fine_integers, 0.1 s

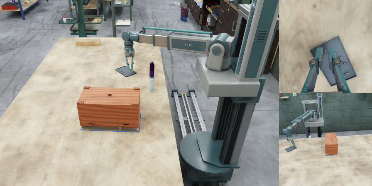R 592 -256 58, -5 25 -97, 98 22 0, 12. Base. Camera 527 1374 899, 0 -84 -55, -100 0 0
59205,-25627,5758,-18327,-22871,-2401,1163,0,0,0

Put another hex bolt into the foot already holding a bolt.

59134,-25505,3858,-18429,-22795,-2414,1163,0,1,0
